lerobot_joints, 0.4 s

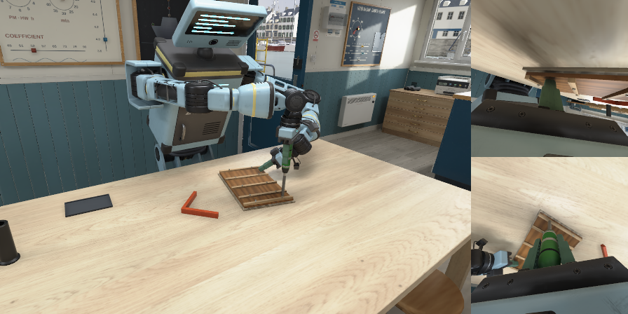R joints 115 -8 -89 52 -91 91 30, 563 75 940, 0 -1 -100, 50 -86 1, 30. L joints 92 53 -99 104 -57 67 78, 325 167 790, -55 -55 -63, 71 -70 0, 0. Torso joints 416. Base. Camera 1241 -632 1321, -76 54 -37, 57 82 3
{"right_j1.pos": 115.0, "right_j2.pos": -8.2, "right_j3.pos": -89.0, "right_j4.pos": 52.1, "right_j5.pos": -91.2, "right_j6.pos": 90.8, "right_j7.pos": 30.1, "right_grip.pos": 27, "left_j1.pos": 91.5, "left_j2.pos": 52.8, "left_j3.pos": -99.2, "left_j4.pos": 103.6, "left_j5.pos": -56.6, "left_j6.pos": 66.9, "left_j7.pos": 78.0, "left_grip.pos": 0, "t1.pos": 416.4, "forward.pos": 0.0, "left.pos": 0.0, "turn_left.pos": 0.0}

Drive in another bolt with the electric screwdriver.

{"right_j1.pos": 114.9, "right_j2.pos": -7.4, "right_j3.pos": -88.8, "right_j4.pos": 53.0, "right_j5.pos": -91.1, "right_j6.pos": 90.6, "right_j7.pos": 30.2, "right_grip.pos": 0, "left_j1.pos": 91.3, "left_j2.pos": 52.6, "left_j3.pos": -99.5, "left_j4.pos": 103.4, "left_j5.pos": -57.5, "left_j6.pos": 66.4, "left_j7.pos": 78.1, "left_grip.pos": 0, "t1.pos": 416.1, "forward.pos": 0.0, "left.pos": 0.0, "turn_left.pos": 0.0}
